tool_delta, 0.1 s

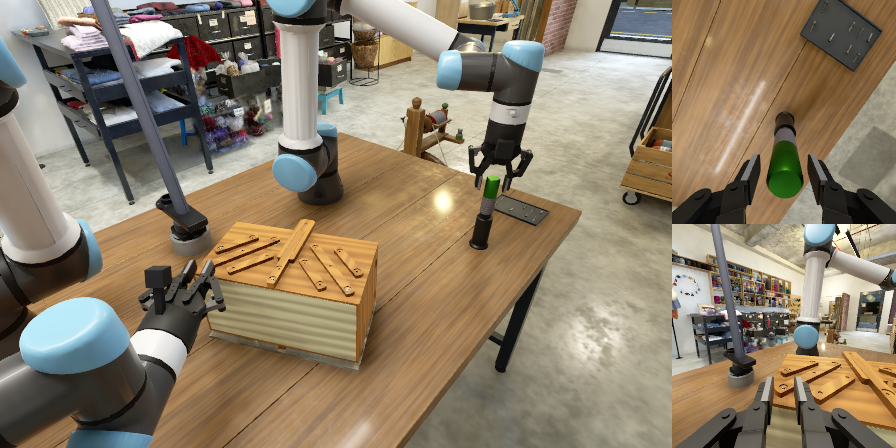R -241 420 474, 4 1 100, 100 0 -4, 22. L 356 433 790, -1 100 0, 97 0 -25, 51. Camera 619, -1 57 82, 100 3 0

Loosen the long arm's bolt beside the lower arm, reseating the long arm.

R500500500 L499499470500500500500
